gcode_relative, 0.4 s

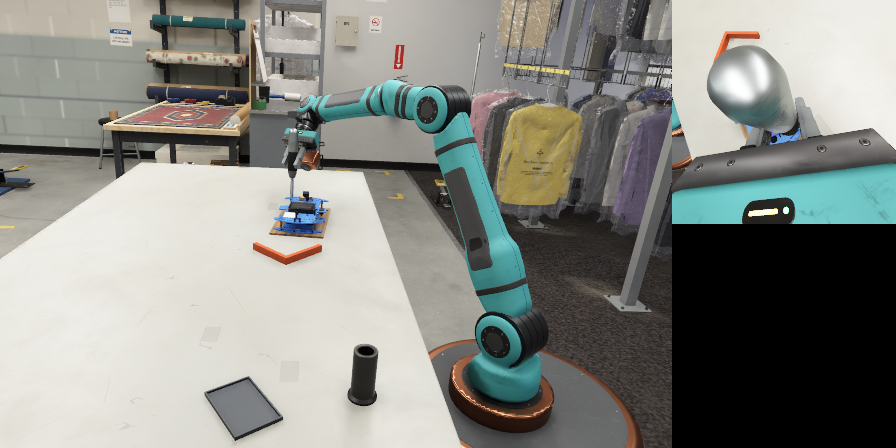R 583 -583 164, 37 63 -68, 86 -50 0, 32. Base. Camera 689 991 534, -16 -93 -34, -99 15 5

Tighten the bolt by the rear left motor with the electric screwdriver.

G91 G1 X-0.1 Y-0.1 Z-0.5 A0.0 B0.0 C0.0 S0.2
